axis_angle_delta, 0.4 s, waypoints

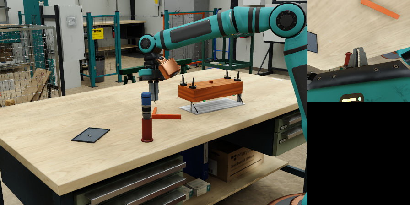R 627 397 123, -28 12 -95, -18 -98 -7, 6. Camera -587 1229 505, 80 -54 -26, -57 -82 -2

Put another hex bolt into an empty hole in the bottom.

position: -1.1 -12.9 2.4; rotation: -0.15 -0.99 0.08 26.6; gripper: 0.0
